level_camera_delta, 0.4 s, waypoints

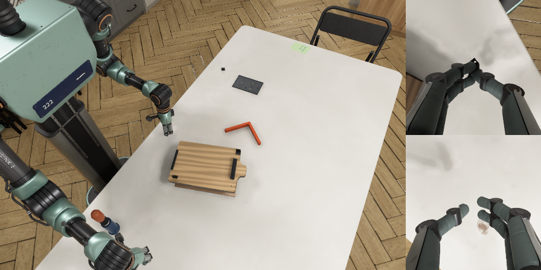R -258 942 140, 0 99 11, 85 -6 52, 12, tips 0 -15 146, 12 14 146, -12 14 147. L -222 1040 726, -4 100 -8, -30 6 95, 0, tips 0 7 145, 12 -5 147, -12 -4 146. Base. Camera 1088, -4 83 56, 100 5 0

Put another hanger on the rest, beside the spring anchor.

R500446500487500482501t500500500i500500500m500501500 L573421499503451503500t500499499i500502499m500500500 B500500500
